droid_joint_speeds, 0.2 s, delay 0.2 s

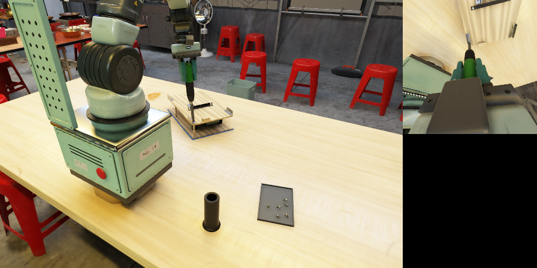R joints -1 23 10 122 -18 46 -33, 362 -4 242, -12 -18 -98, 84 -54 -1, 30. Camera -430 -567 579, 72 46 -51, 54 -84 -1

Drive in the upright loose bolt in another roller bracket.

[0.00, 0.00, 0.00, 0.01, 0.00, -0.01, 0.00, 1.00]
